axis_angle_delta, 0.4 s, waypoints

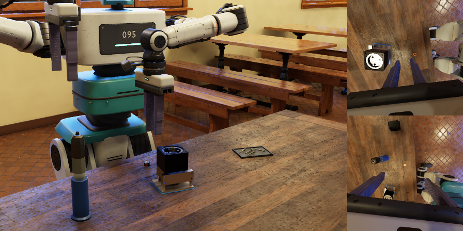R 362 -300 1090, 0 1 -100, -100 8 0, 128. L 367 -39 894, 1 0 -100, -100 -7 -1, 31. Base. Camera 1440 -697 1311, -79 54 -29, 56 83 2

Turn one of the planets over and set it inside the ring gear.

right position: 0.0 0.0 0.0; rotation: -0.42 -0.91 -0.08 0.1
left position: -4.2 0.2 -7.8; rotation: 0.00 0.04 -1.00 14.5
base: 0.0 0.0 0.0
